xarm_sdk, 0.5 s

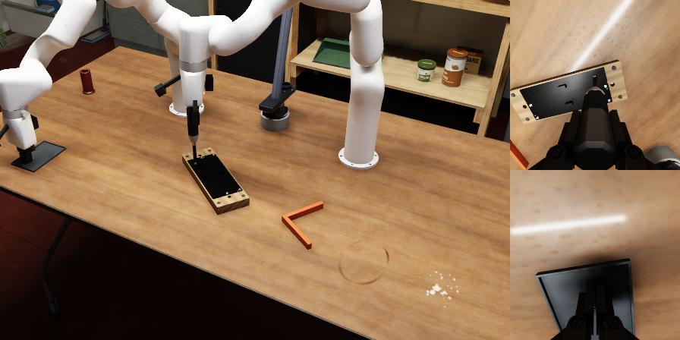R 583 -580 28, 5 -1 -100, -13 -99 0, 2. L 362 -84 203, 4 -5 -100, -78 -63 0, 30. Camera 1548 773 1049, -71 -39 -58, -48 88 0
right.set_servo_cartesian([583.5, -580.4, 28.4, -180.0, -2.7, -7.5])
right.set_gripper_position(20)
left.set_servo_cartesian([361.5, -84.2, 202.9, 179.9, -3.4, -50.9])
left.set_gripper_position(286)

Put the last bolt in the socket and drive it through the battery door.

right.set_servo_cartesian([582.9, -579.4, 42.6, -180.0, -2.8, -7.5])
right.set_gripper_position(0)
left.set_servo_cartesian([361.5, -84.2, 203.8, 179.9, -3.4, -50.9])
left.set_gripper_position(0)
